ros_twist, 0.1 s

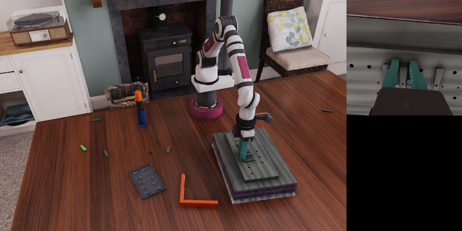R 442 -17 856, 0 0 -100, -99 14 0, 17. Camera 1127 -416 1604, -79 17 -59, 25 97 -5

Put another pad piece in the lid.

twist: {linear: {x: 0.000, y: 0.000, z: 0.000}, angular: {x: 0.00, y: 0.00, z: 0.00}}
gripper: {position: 0.017}
